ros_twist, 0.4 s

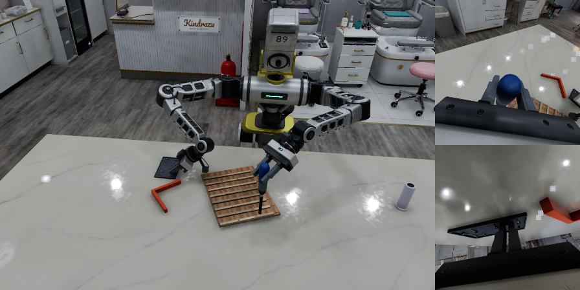R 386 -417 19, 1 -71 -71, 100 1 0, 6. L 642 -39 244, 57 -63 -53, -74 -67 0, 34. Base. Camera 1492 -57 940, -82 -12 -57, -15 99 0

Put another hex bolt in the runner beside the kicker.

right_twist: {linear: {x: 0.002, y: 0.006, z: 0.045}, angular: {x: -0.01, y: 0.04, z: 0.04}}
right_gripper: {position: 0.000}
left_twist: {linear: {x: 0.000, y: 0.000, z: 0.000}, angular: {x: 0.00, y: 0.00, z: 0.00}}
left_gripper: {position: 0.000}
cmd_vel: {linear: {x: 0.000, y: 0.000}, angular: {z: 0.000}}
